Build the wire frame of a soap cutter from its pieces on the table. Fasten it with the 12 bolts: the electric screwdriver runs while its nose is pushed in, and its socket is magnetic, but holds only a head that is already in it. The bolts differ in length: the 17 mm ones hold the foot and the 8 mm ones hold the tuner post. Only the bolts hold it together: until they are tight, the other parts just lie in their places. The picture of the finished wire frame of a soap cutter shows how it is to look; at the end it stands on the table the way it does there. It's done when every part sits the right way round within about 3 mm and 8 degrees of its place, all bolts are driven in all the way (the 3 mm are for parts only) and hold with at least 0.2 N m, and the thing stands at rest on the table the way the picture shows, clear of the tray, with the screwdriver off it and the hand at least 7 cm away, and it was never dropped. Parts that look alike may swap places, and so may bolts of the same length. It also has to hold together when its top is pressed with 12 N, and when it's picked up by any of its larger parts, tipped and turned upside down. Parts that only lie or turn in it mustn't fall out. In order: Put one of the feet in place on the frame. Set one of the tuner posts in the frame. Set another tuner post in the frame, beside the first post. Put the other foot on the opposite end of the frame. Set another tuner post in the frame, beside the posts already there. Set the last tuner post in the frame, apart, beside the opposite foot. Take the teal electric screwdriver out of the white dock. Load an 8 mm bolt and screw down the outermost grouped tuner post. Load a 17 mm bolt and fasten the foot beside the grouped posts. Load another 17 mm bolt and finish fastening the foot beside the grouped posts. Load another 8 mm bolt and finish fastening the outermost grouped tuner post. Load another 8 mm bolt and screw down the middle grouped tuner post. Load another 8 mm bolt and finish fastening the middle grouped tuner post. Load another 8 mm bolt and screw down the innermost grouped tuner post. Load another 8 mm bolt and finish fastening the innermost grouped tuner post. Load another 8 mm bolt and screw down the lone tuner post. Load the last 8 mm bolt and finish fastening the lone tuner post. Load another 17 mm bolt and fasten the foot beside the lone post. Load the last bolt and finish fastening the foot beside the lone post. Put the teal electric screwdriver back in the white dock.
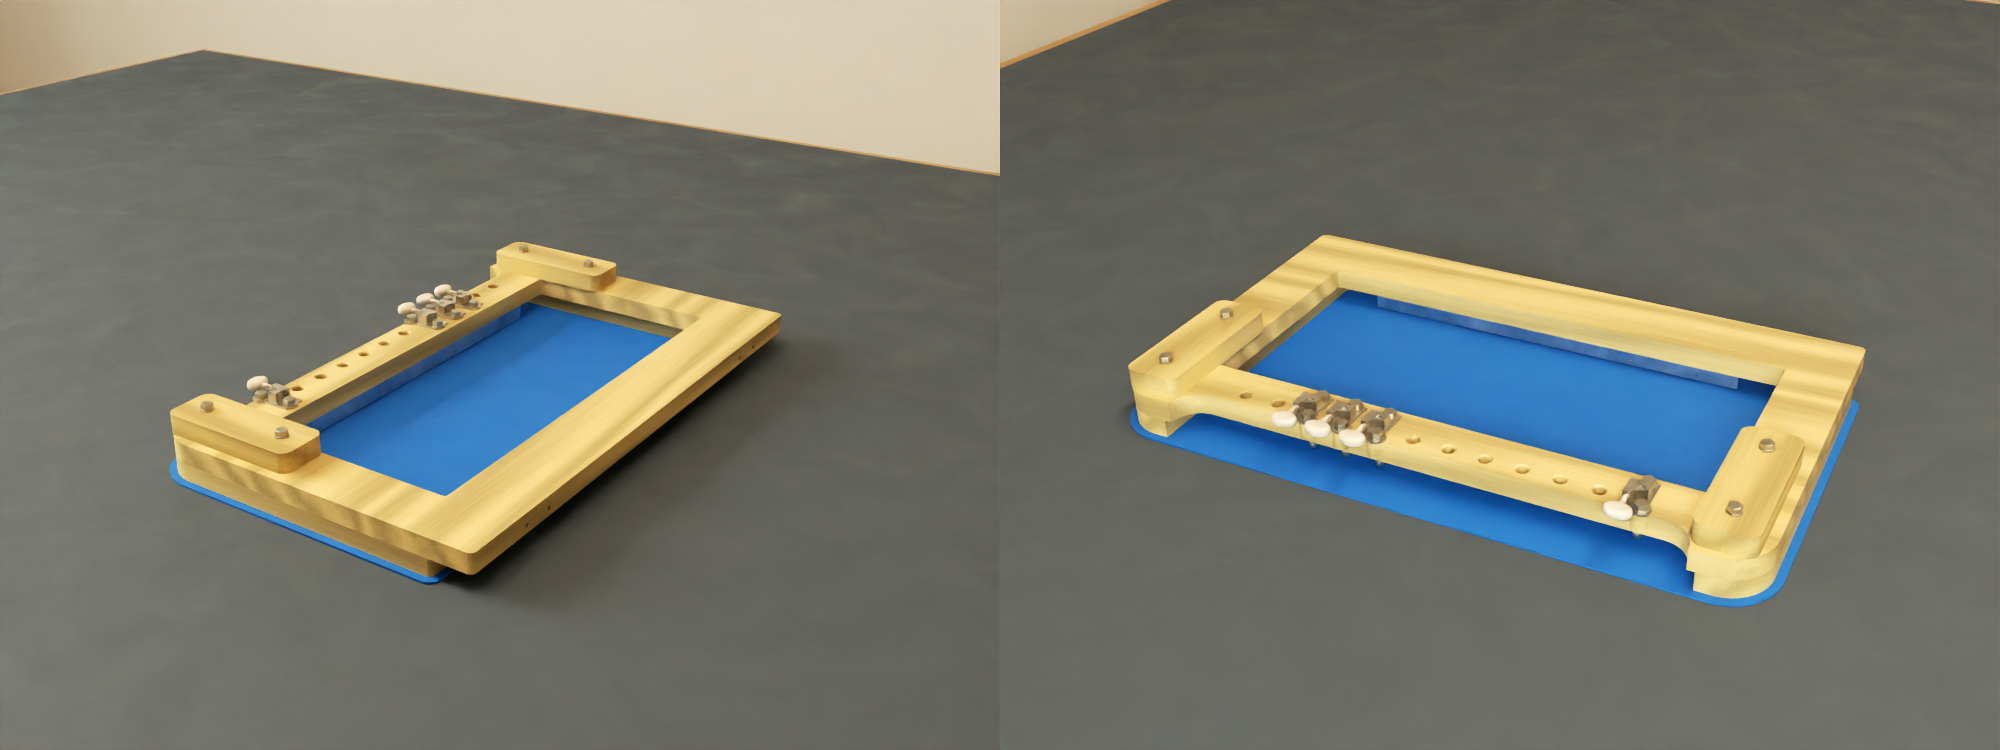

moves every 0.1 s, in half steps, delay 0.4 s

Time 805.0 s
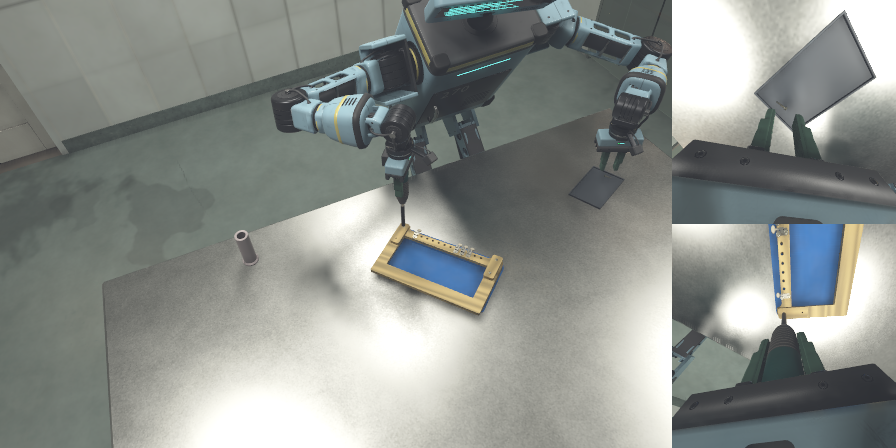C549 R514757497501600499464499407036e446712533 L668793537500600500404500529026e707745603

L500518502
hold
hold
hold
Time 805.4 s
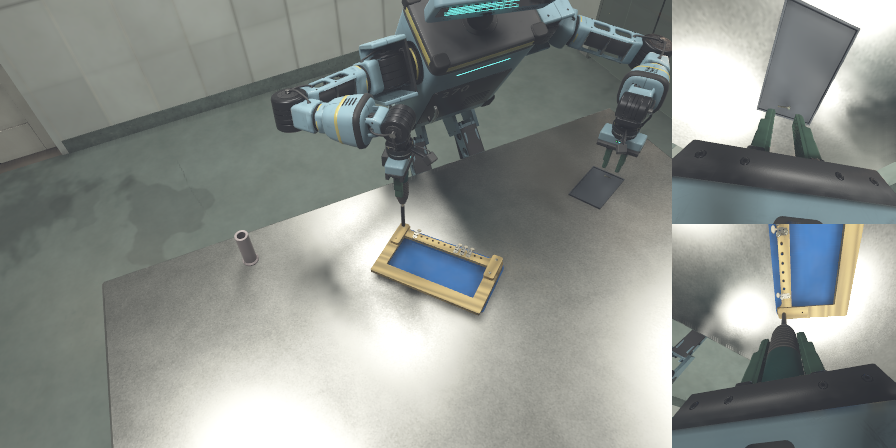C549 R514757497501600499465499407036e446712533 L669793536500600501423500563026e707745603

hold
hold
hold
hold
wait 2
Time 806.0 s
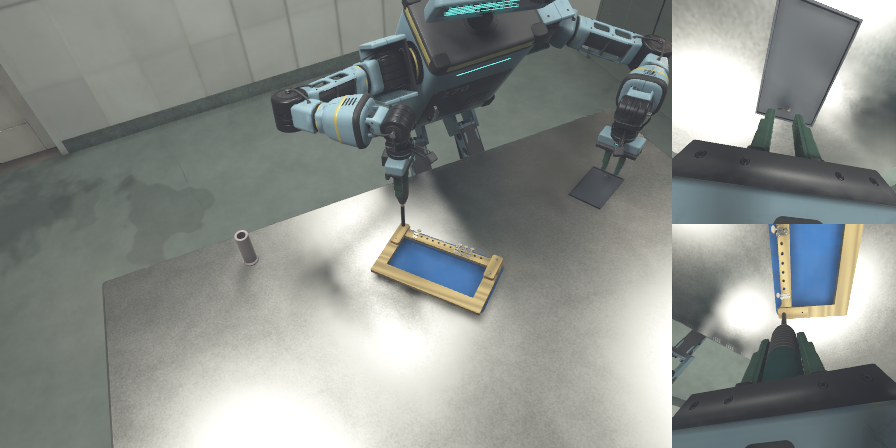C549 R514757497501600499465499407036e446712533 L669795536500600500424500565026e707746603

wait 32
L500500500500496500500
L500500500500486500500
L500498500498470498483
L502494498496450499500
L502492498494432499500
L502490498492418497500e500498502
L501490496492408497500
L501488496490404499500
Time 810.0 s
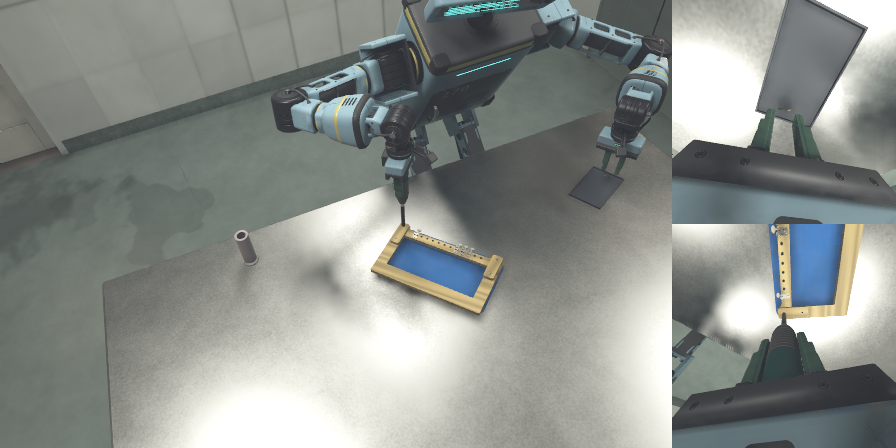C549 R514757497501600499465499407036e446712533 L669795536501600500418501557025e707746604

L501494496490408501500
L502502498490418501500
L502512498492436501500
L500522500494458503500
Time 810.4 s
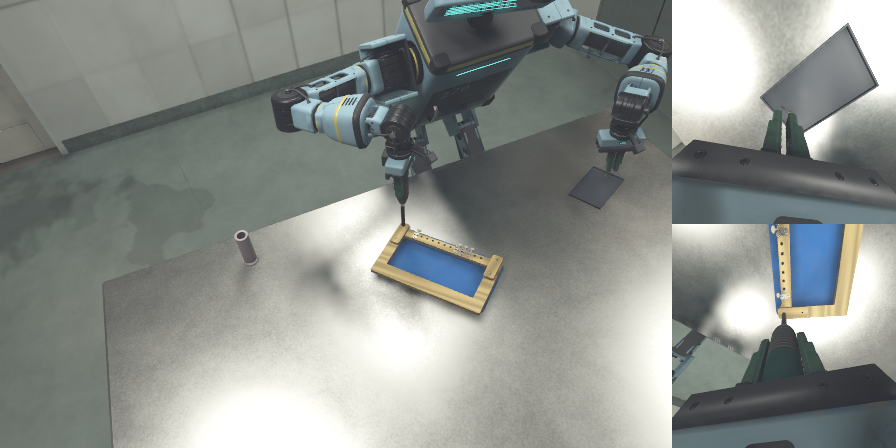C549 R514757497501600499465499407036e446711533 L669793535504600496400504502008e707747604

L500524500496478501500
L500522500498492500500
L500516498
L500508500500500500500
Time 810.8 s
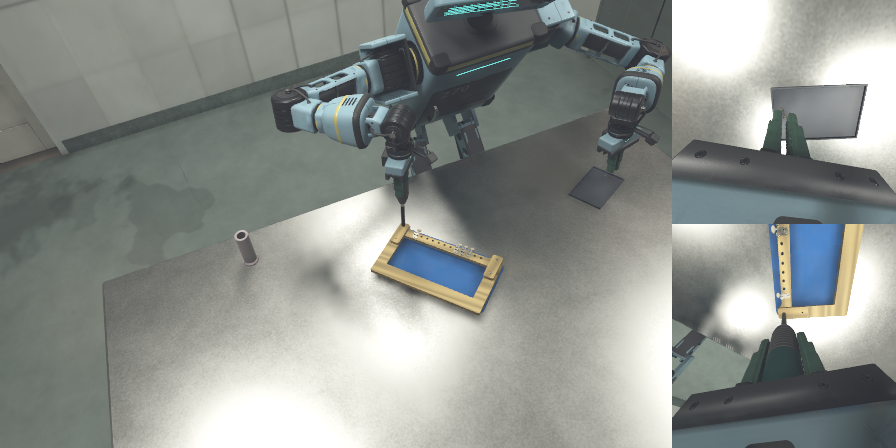C549 R514757497501600499465499407036e446711533 L670794535507599492417502445008e706749605

L500502500
hold
hold
hold
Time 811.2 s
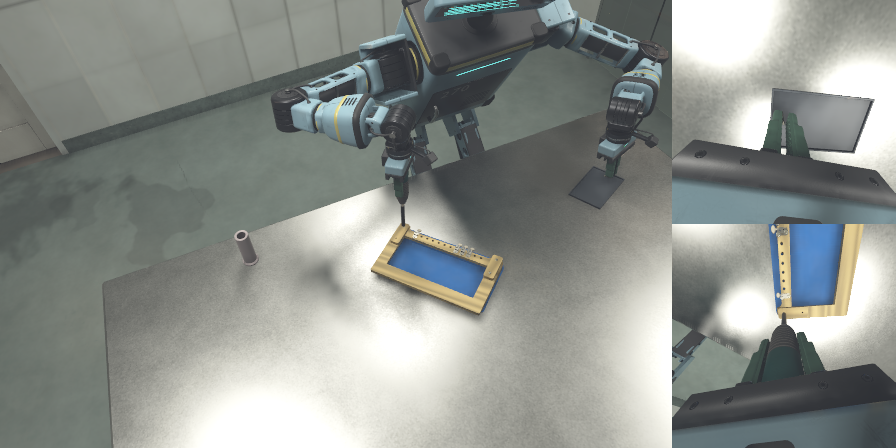C549 R514757497501600499465499407036e446711533 L670798535507599491423500437008e705752606

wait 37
L500502500
L500508502
L500512502e502496502
L502512500
L500510498
L500508500
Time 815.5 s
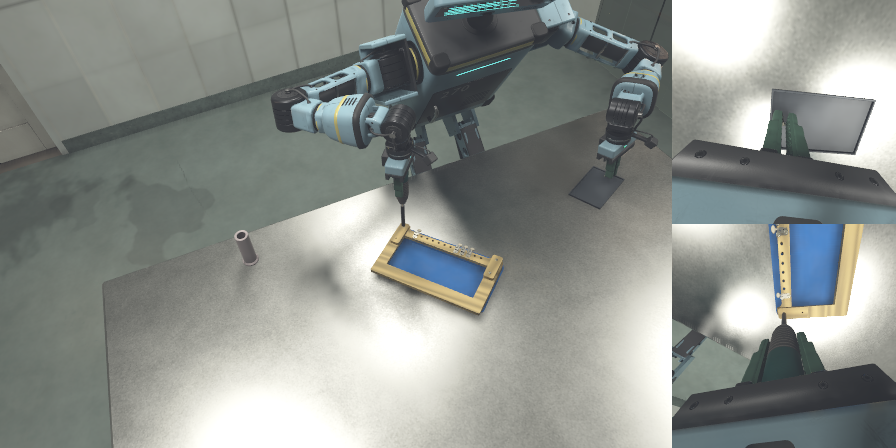C549 R514757497501600499465499407036e446711533 L670799534507599491423500437008e705752605

L500506500
hold
hold
hold
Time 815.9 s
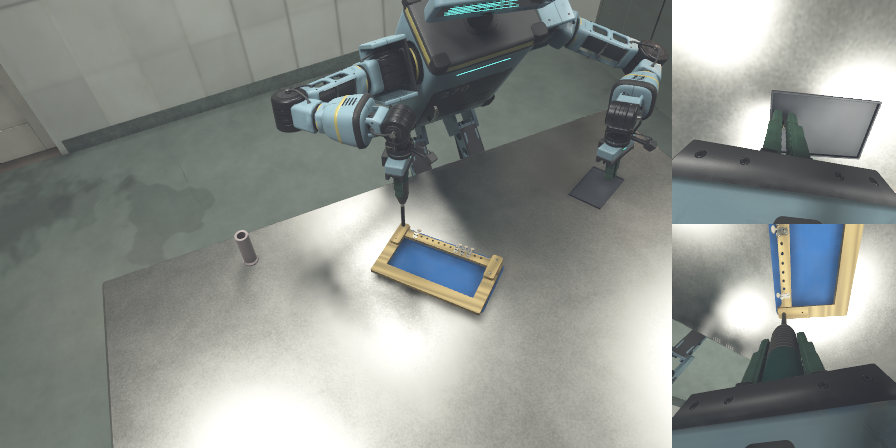C549 R514757497501600499465499407036e446712533 L670801534507599491423500437008e705752606

hold
L500502500
hold
hold
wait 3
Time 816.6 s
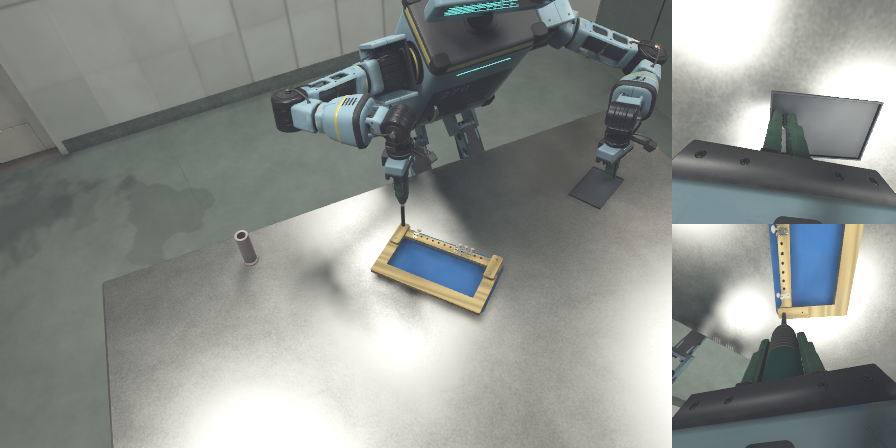C549 R514757497501600499465499407036e446712533 L670802534507599491423500437008e705752606

L500502500500500500493
hold
hold
hold
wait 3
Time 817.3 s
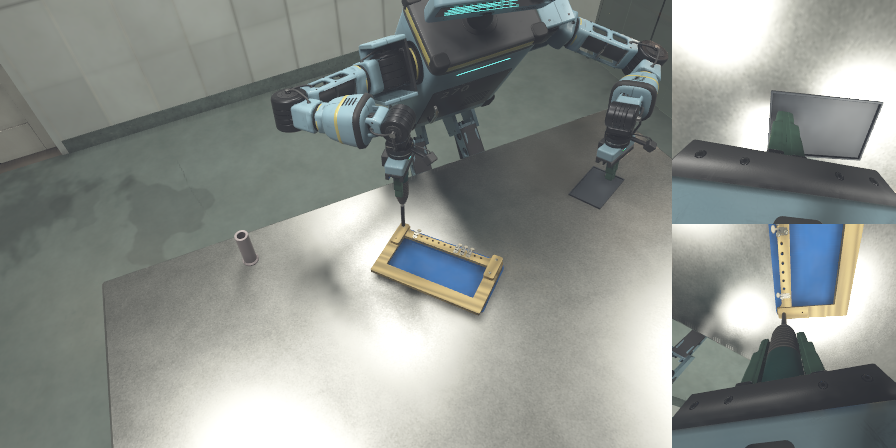C549 R514757497501600499465499407036e446712533 L670802534507599491423500437001e705752606

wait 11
L500500500
L500498500
L498486500
L498470498
L489460495501496506500
L474456489500492514500
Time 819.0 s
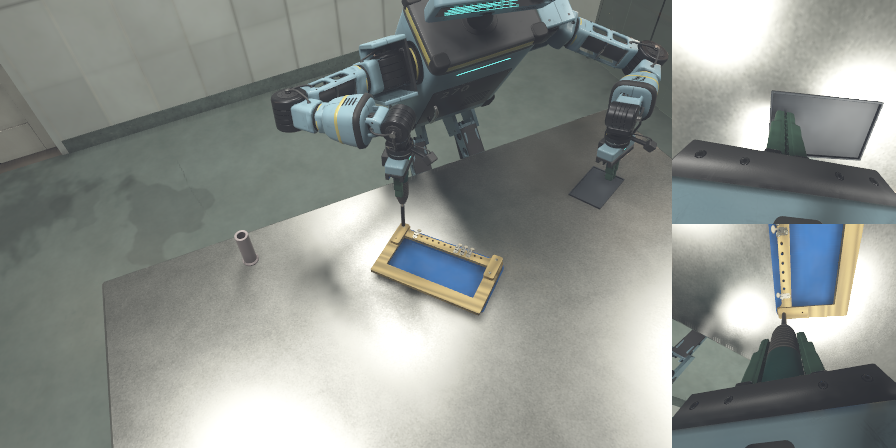C549 R514757497501600499465499407036e446712533 L670802534507599491423500437002e705752606

L449462480501486524500
L423472470503480536500
L405482464506476544500
L400486462508476545500
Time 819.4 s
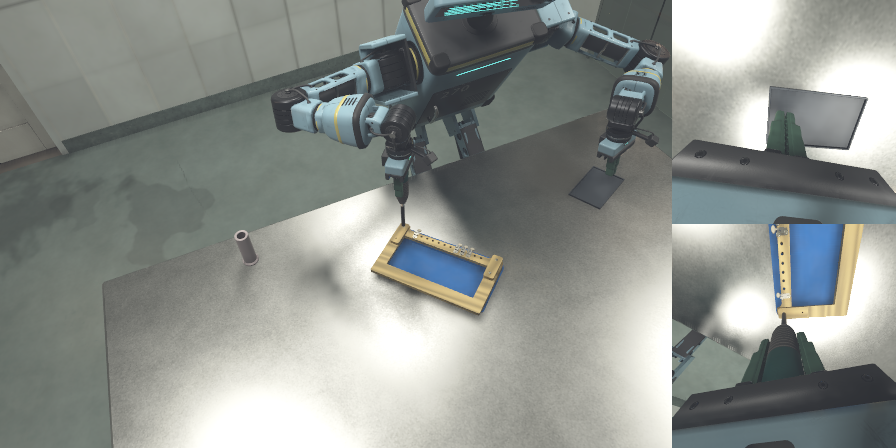C549 R514757497501600499465499407036e446711533 L667794533503600491424496435002e705750604

L396488463510476547500e469528460
L394486459511474551500
L394486459515474551500
L398484461516478548500
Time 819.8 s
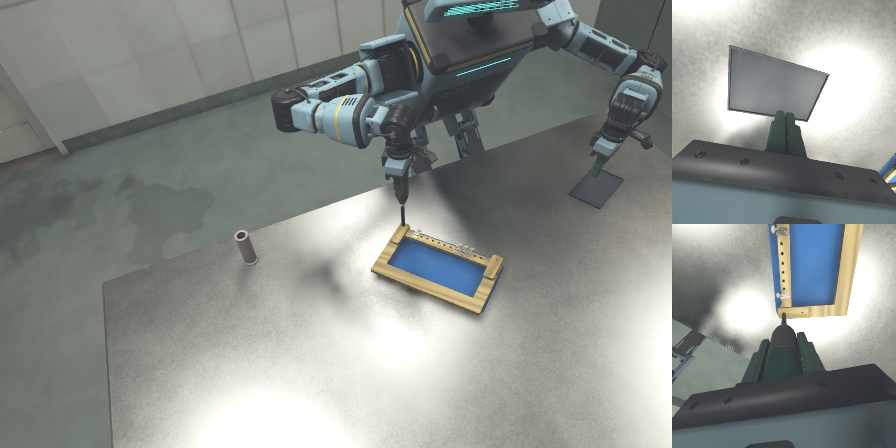C549 R514757497501600499464499407036e446711533 L651789527479598493437481424002e701754597

L400484460518480548500
L398484459520480548500
L398484459524480547500
L400482460524484547500
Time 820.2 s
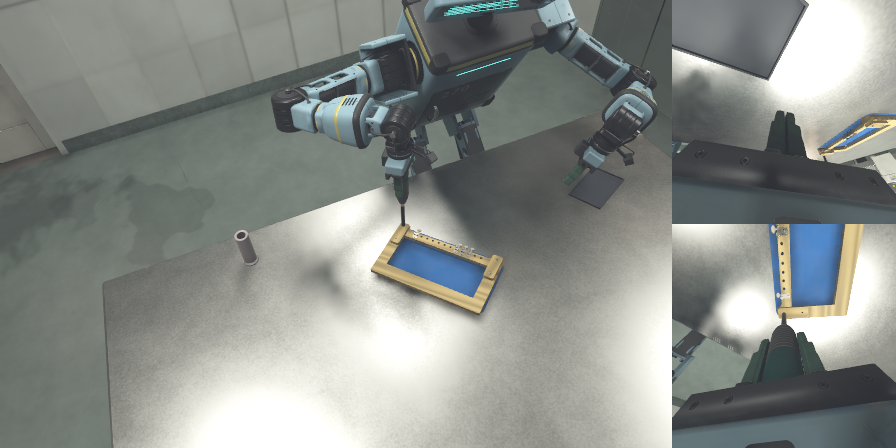C549 R514757497501600499465499407036e446711533 L629786519447585496462471412002e693761588

L400482460526486547500
L398480461528488547500
L401482464525490541500
L408490474520492534500e435520478
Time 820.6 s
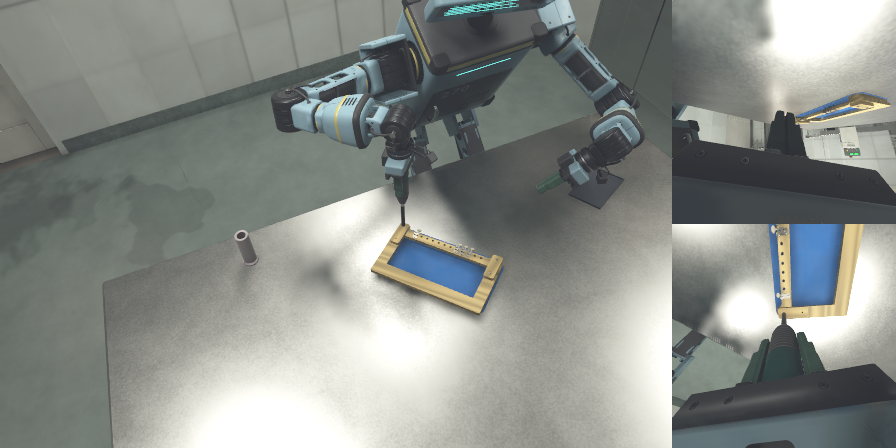C549 R514757497501600499465499407036e446711533 L607783510421561499484478404002e681769580

L417496484515496522500
L428502491510498513500
L445506497
L466504498500498502500
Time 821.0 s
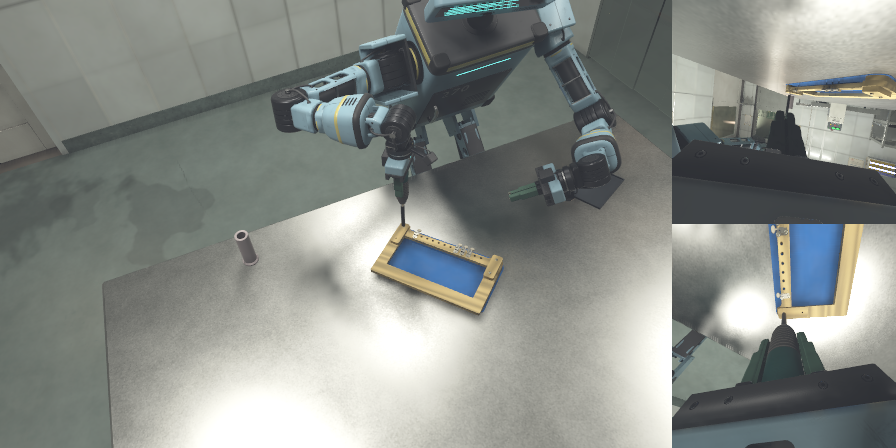C549 R514757497501600499464499407036e446711533 L583779501405531501497496400002e661777572

L484502500
hold
hold
hold
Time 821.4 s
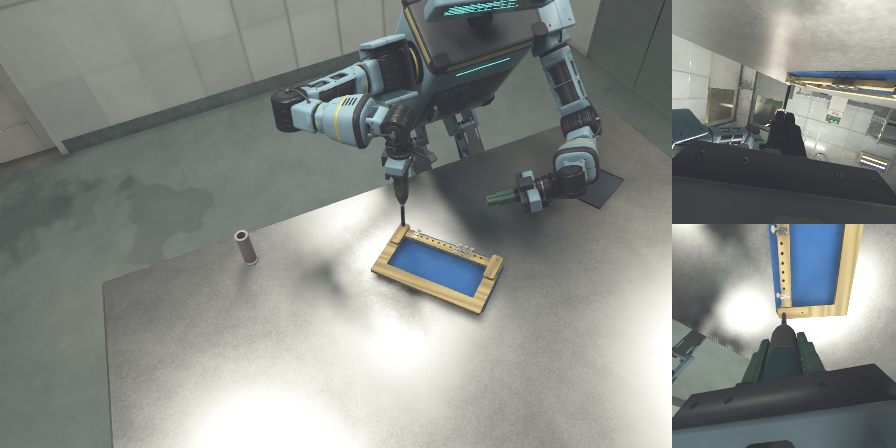C549 R514757497501600499465499407036e446711533 L571779500403525502498500400002e654778570

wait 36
R500494500
R500490500
R508482503500492500500
R525472505498482500500
R545462508494468501500
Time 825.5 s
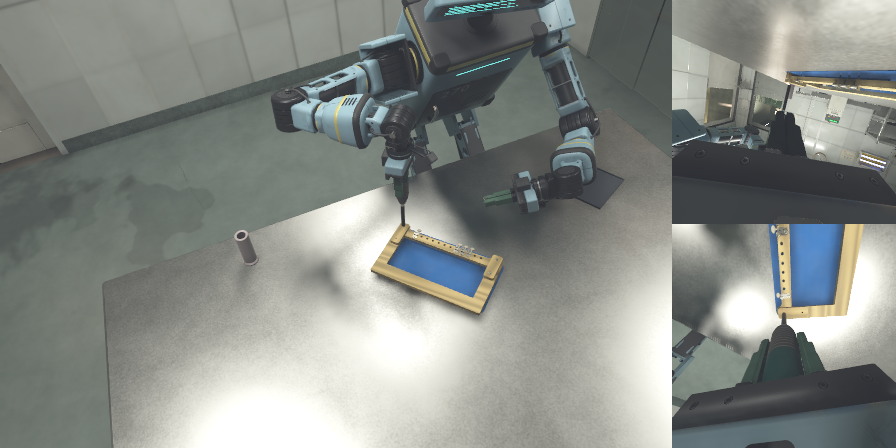C549 R514757497501600499465499407036e446711533 L570779500403525501499500400002e653779570

R562458512492454501500
R576458514492440503500
R589458517490430503500e563450456
R595458518491428505500
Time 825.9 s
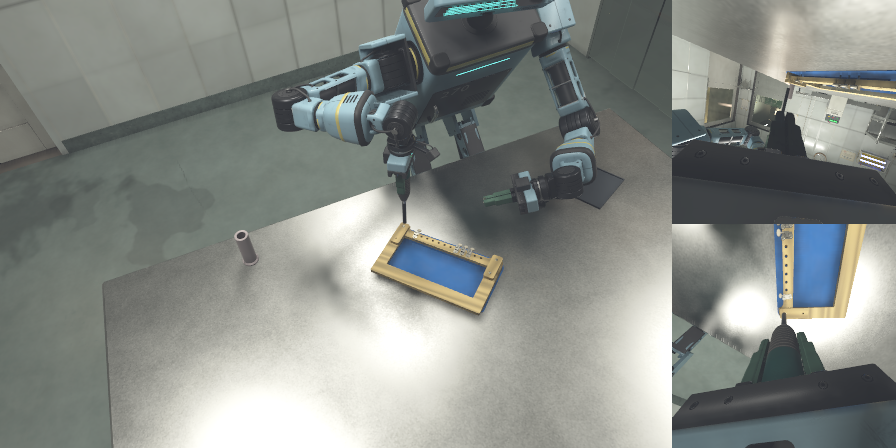C549 R516754497501600499470499404036e447710532 L570780500403525501499500400002e653779570

R593460518491430505500
R591462517491432507500
R593464516491432507500e585458469
R591472519493442507500
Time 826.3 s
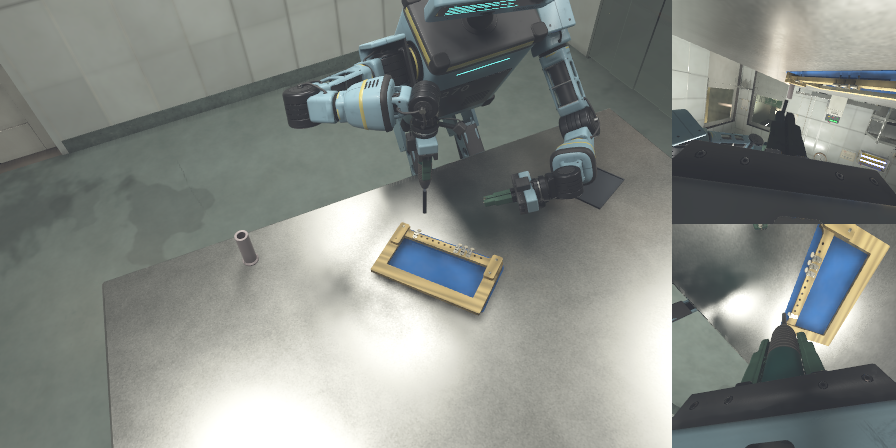C549 R532746500500600493512493401036e458701523 L570779500403525501499500400002e653779570

R583482518495456505500
R571494517496472502500e566478483
R556504515498486500500
R540506511498496500500
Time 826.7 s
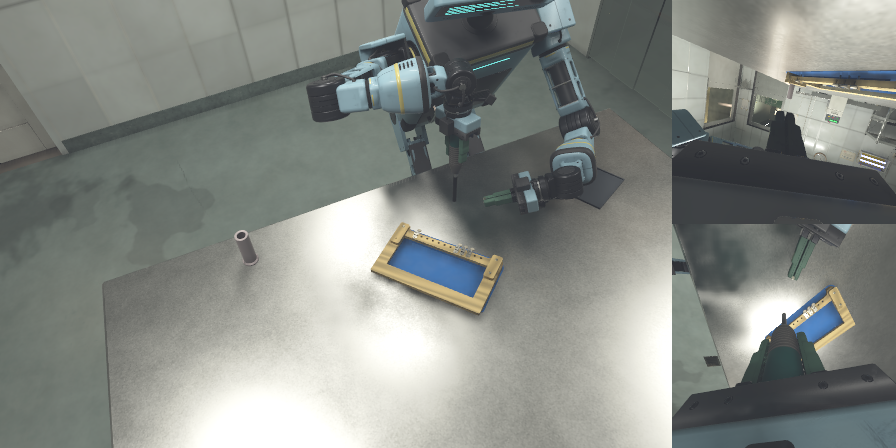C549 R552738504500599486561489421036e476692514 L570780500403525501499500400002e653779570

R525504505
R512500502
R506500501
hold
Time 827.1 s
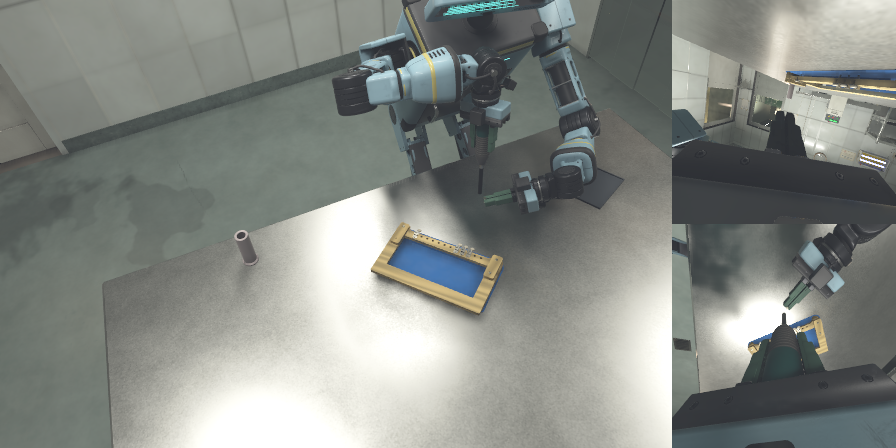C549 R568736507501599483577489438036e491687510 L570779500403525501499500400002e653778570

hold
R500498502
hold
hold
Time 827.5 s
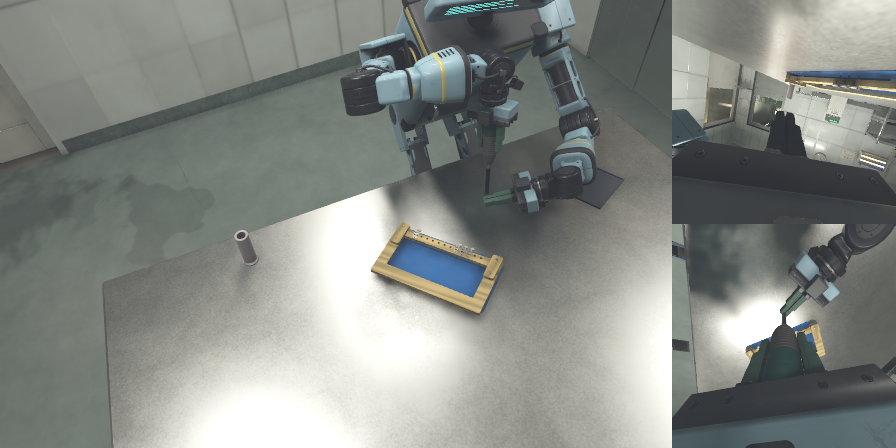C549 R572737508501599483578489438036e494687510 L570780500403525501499500400002e653779570

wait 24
R500500500
R498502498
R495506495
R493508493
R493508495
R496506499
R498504500 L500498500
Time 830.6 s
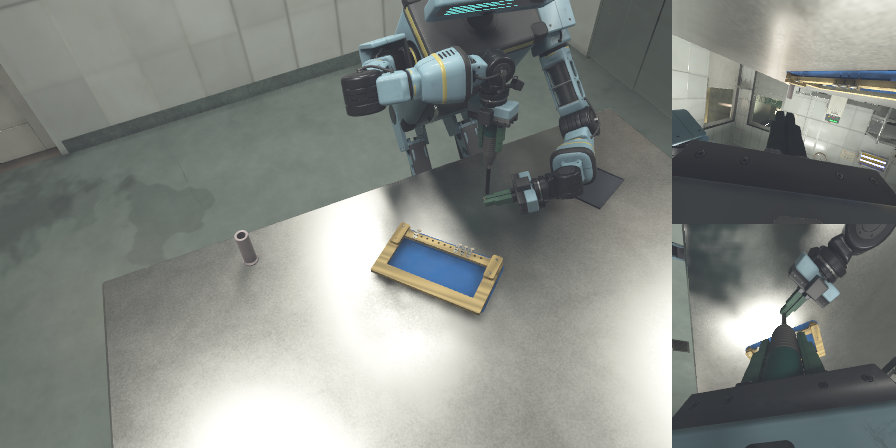C549 R571738508501599483578489438036e494688509 L570779500403525501499500400002e653779570

R498504500
hold
R500502500
R501500492506504499500
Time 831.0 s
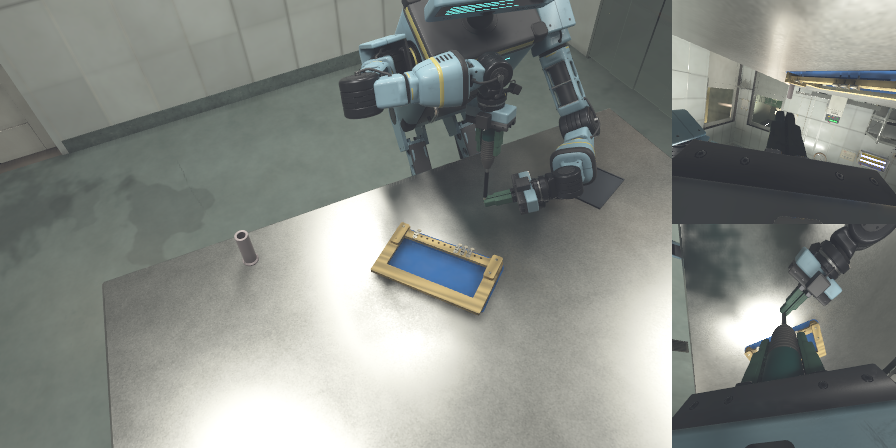C549 R570740507501599483578489438036e493689509 L570780500403525501499500400002e653779570

R502498482514510498500
R501498474520514497500
R501498474520518497500
R499498480516528498500e502504498
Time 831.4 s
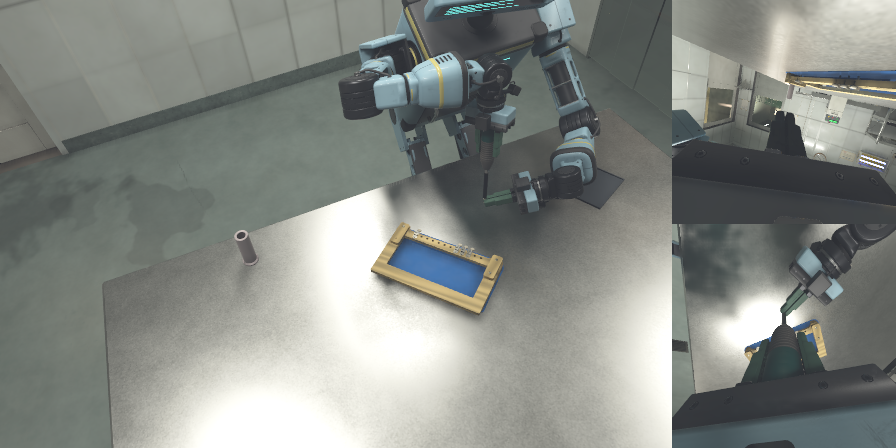C549 R570740507501599483577489438036e493690509 L570780500403525501499500400002e653778570

R500498488510538499500
R501498496504546499500
R500500500502548500500e499490504 L500498500500500502500
R500500500500550500500
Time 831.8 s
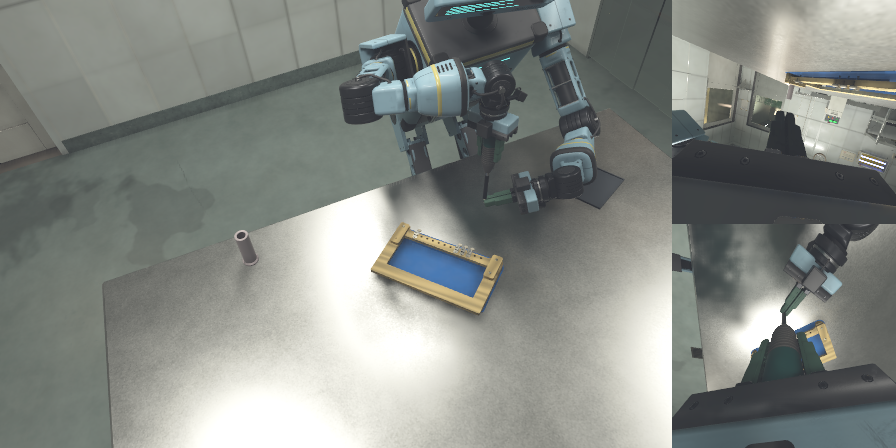C549 R570740502500600496571497429036e493692508 L570780500403525501499500400002e653778570

R500498500500552500500
R500498502500554500500
R500498502500554500500e497486508
R500498502500552500500
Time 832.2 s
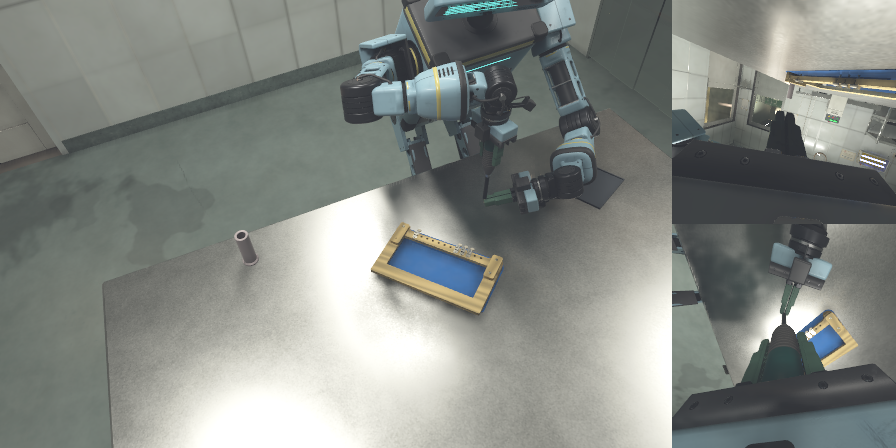C549 R570740500501600500541500409036e493690508 L570779500403524501499500400002e653778570

R498498500500550500500
R498496500500552500500
R498498500500552500500
R500498500500542500500
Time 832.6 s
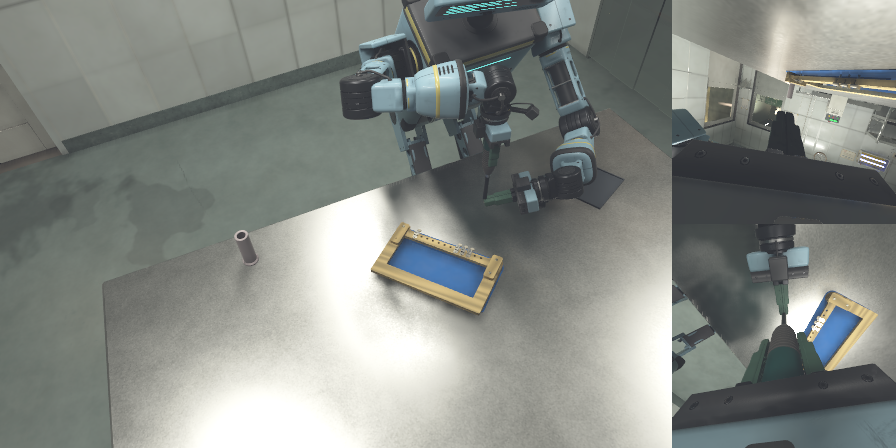C549 R570740500501600499502499400036e493688510 L570779500403524501499500400001e653779569

R500498500500526500500e499508496
R500500500
R500500500500498500500
R502500500500494500500
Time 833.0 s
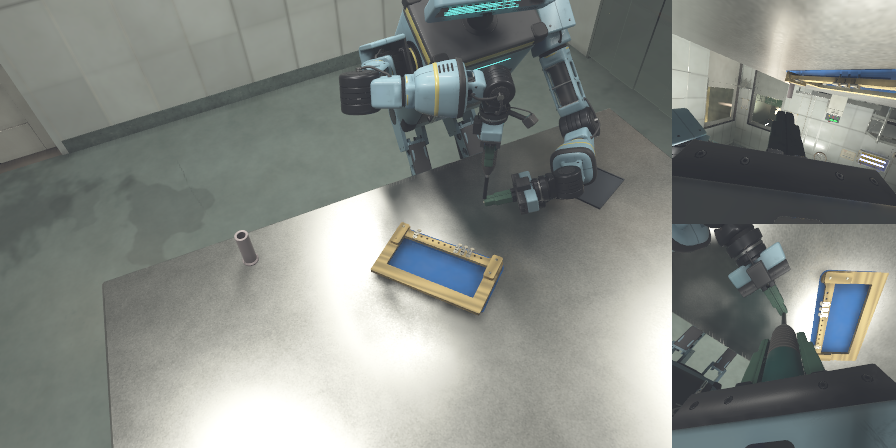C549 R570740501501600499469499405036e493687510 L570779500403524501499500400001e653779569

R502498500
R500496500500498500500
hold
hold
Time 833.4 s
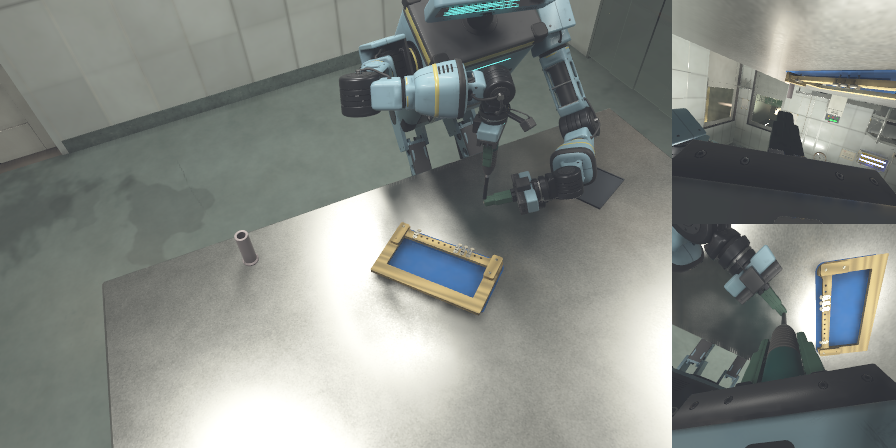C549 R570740500501600499459500409036e493688510 L570779500403524501499500400000e653779570

hold
R500498500
hold
hold
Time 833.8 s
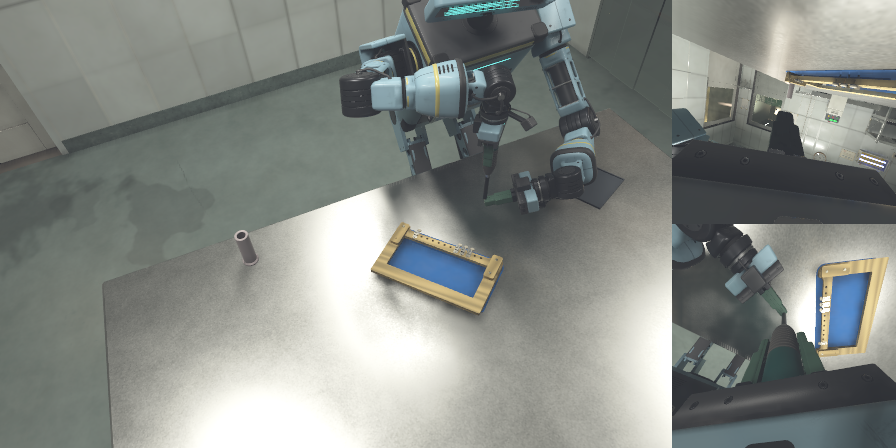C549 R570740500501600499461499408036e493688510 L570779500403524501499500400000e653779569

hold
L500500502
hold
hold
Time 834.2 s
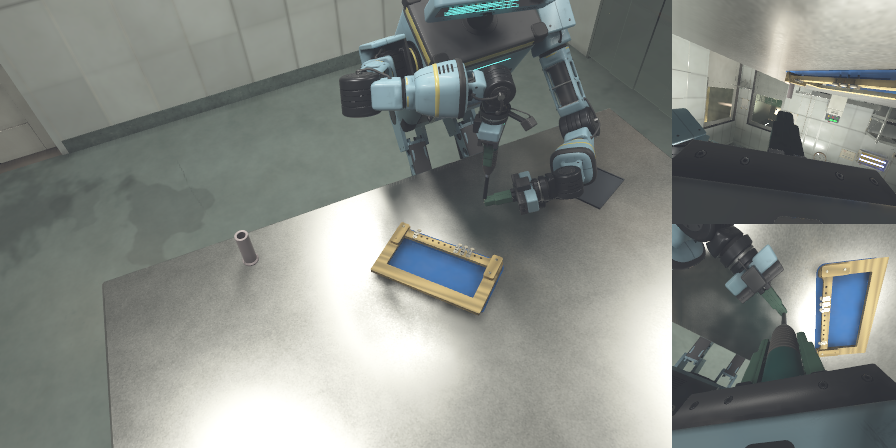C549 R570740500501600499461500408036e493688510 L570779500403524501499500400000e653779569

hold
hold
hold
hold
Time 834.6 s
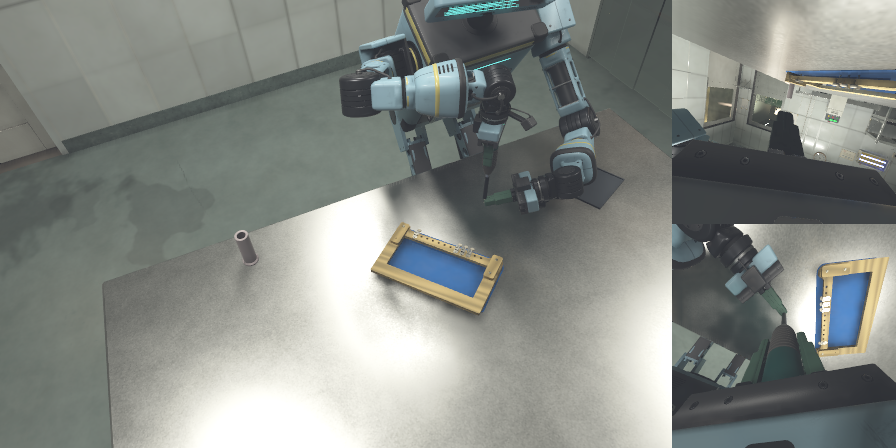C549 R570740501501600499461500408036e493688510 L570779500403524501499500400000e653779570

hold
hold
hold
hold
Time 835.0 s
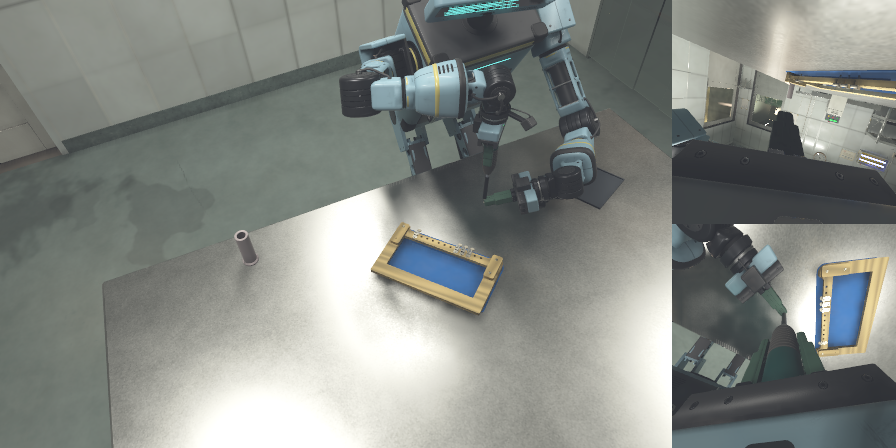C549 R570740501501600499461500408036e493688510 L570779500403524501499500400000e653779570

hold
hold
hold
hold
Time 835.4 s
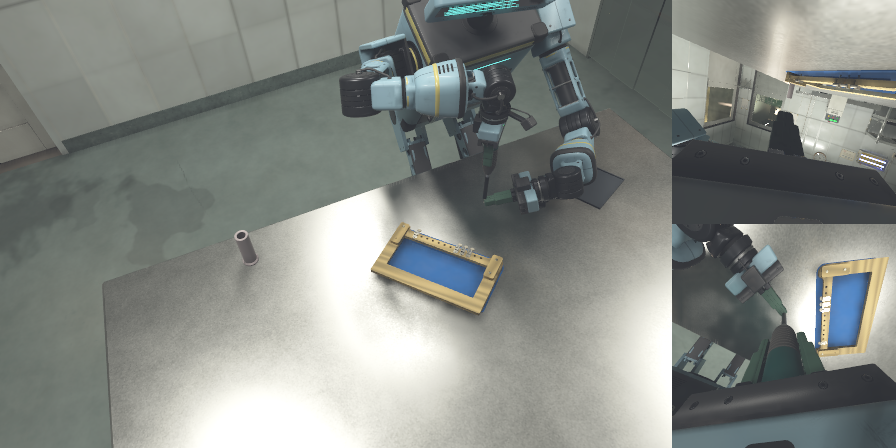C549 R570740501501600499461500408036e493688510 L570779500403524501499500400000e653779570

hold
hold
R500496498
hold
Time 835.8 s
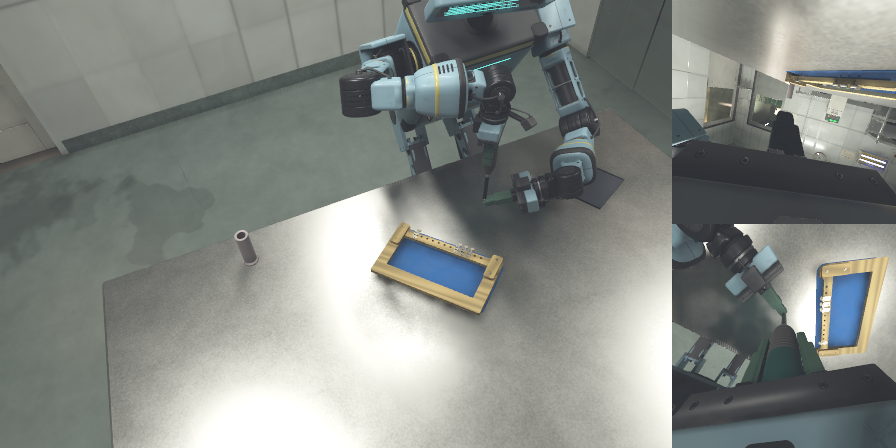C549 R570740501501600499461500408036e493688510 L570779500403524501499500400000e653779570

R502496500
hold
hold
hold
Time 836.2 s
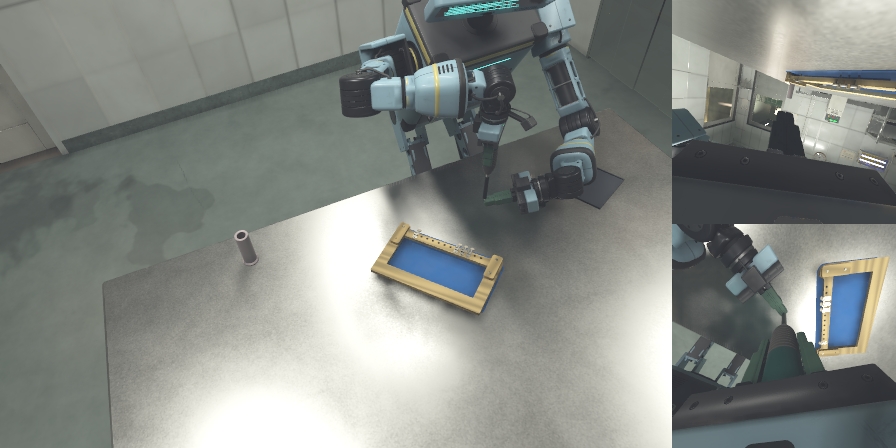C549 R570740500501600500461500408036e493688510 L570779500403524501499500400000e653779570

hold
hold
hold
hold
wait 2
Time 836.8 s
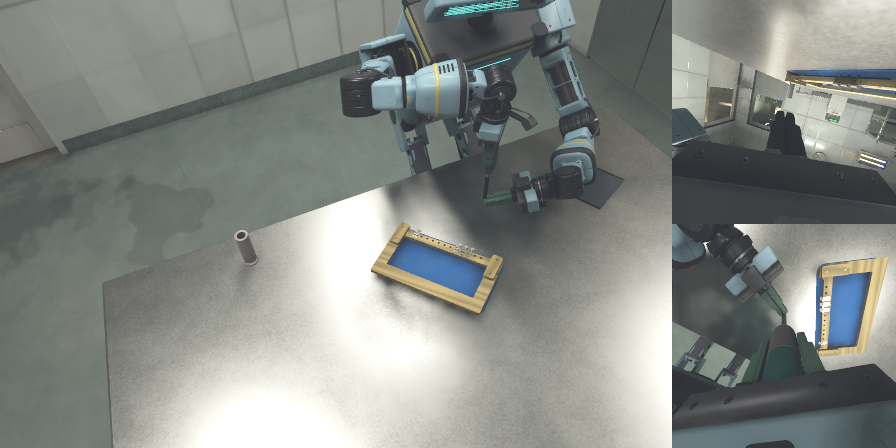C549 R570740500501600500461500408036e493688510 L570779500403524501499500400002e653779570

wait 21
L500502500500500498515
L500502500500500498507
hold
hold
R498496502 L502498500
R498490502 L510496499
R494486499 L524492501
R485484496 L543490505
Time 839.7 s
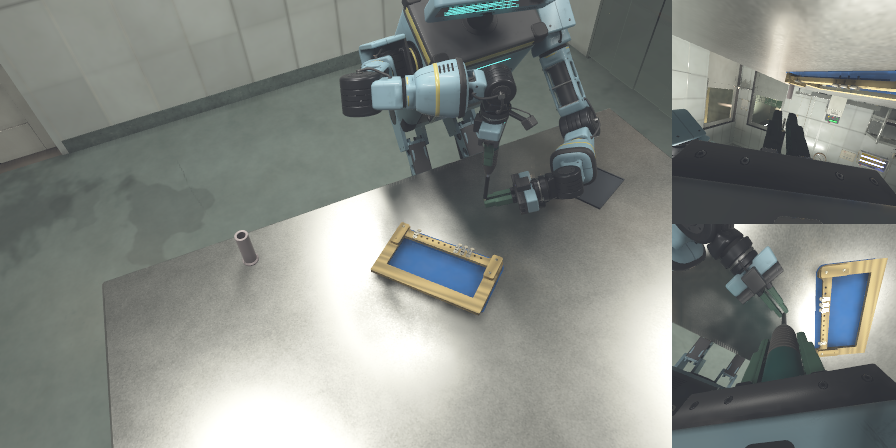C549 R570739500501600499461499408036e493688510 L570780500403525501499500400008e653779570

R467488492 L560488508
R440496486 L571486515
R417506480 L579482520
R405514480e415526525 L588480527
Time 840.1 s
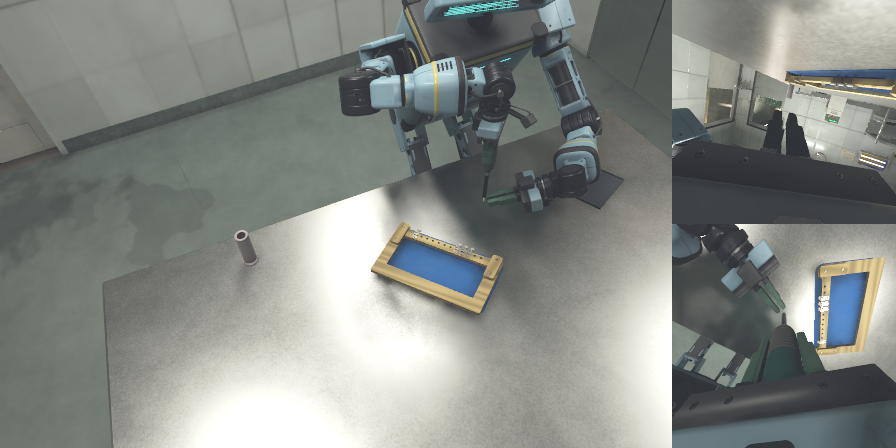C549 R569738500501600499461499408036e493688510 L574778500403525501499500400008e655779570

R401520481 L597482532
R404518478 L597486536
R404518476 L598486538
R400518475e429534541 L598484538
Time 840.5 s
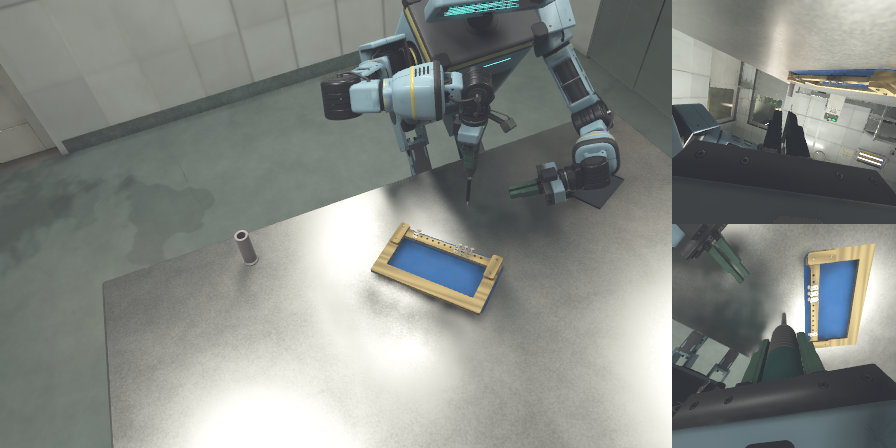C549 R555738497501600499461500408036e482691512 L590775504403525501499500400008e664778574

R398520477 L596482538e552482542
R402518478 L589482537
R411520479 L585482533
R423524484 L580488530
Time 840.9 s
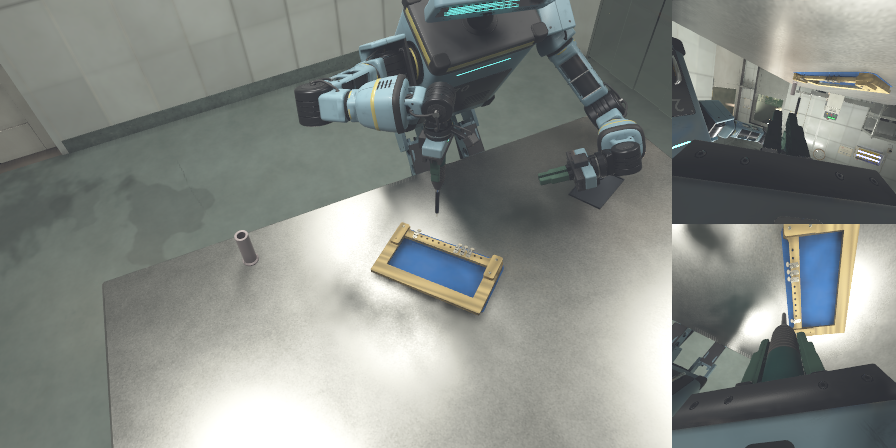C549 R534742492501600499461500408036e464698519 L611772511403525501499500400008e676777583

R444522489 L572488525
R469522494 L551494518
R487518496 L529498508
R498512498 L512500502
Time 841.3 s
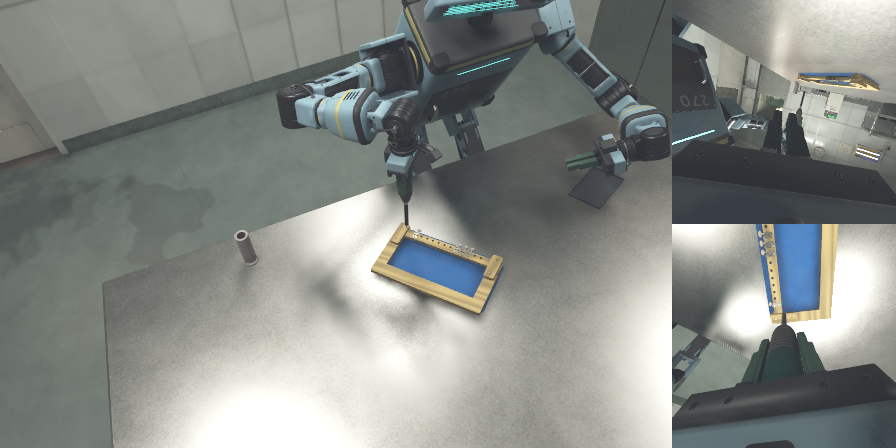C549 R514747487501600499461500408036e451706528 L630768519403525501499500400008e686774592

R500506500
hold
R500500500
hold
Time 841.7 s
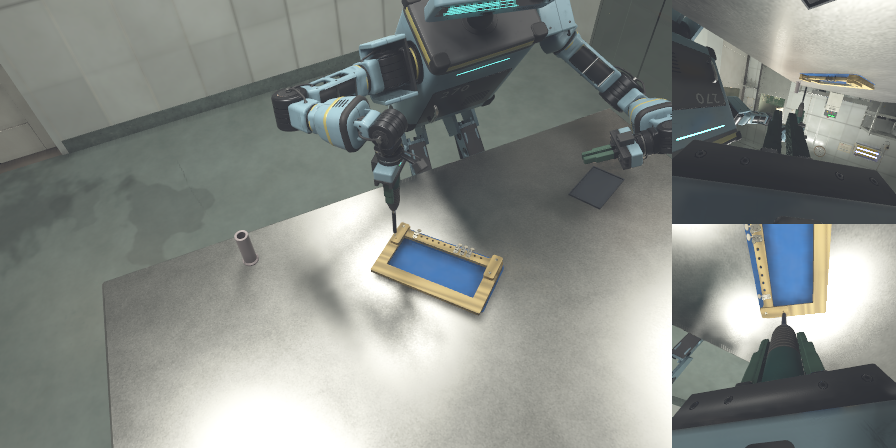C549 R508752486501600499461500408036e446711532 L640767522403525501499500400008e691771596

hold
hold
hold
hold
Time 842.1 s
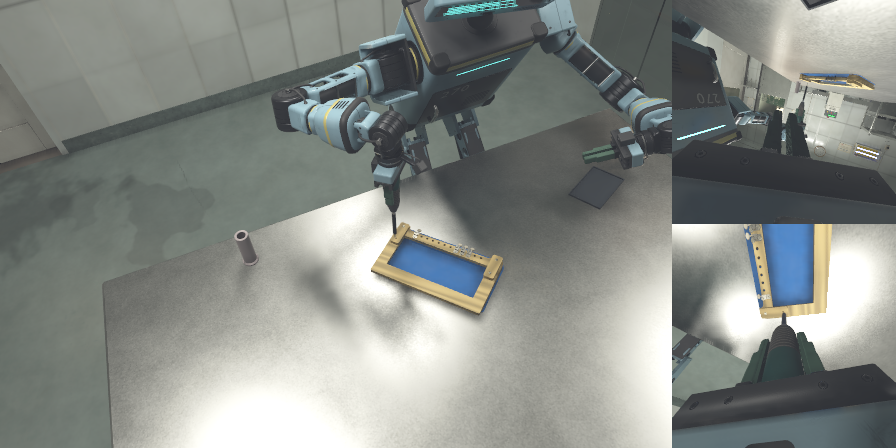C549 R508753486501600499461500408036e446711532 L640767522403525501499500400008e691771596

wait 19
R502498502
R502500502
R502502502
R502502502
R502502502
R502502500
R502502500
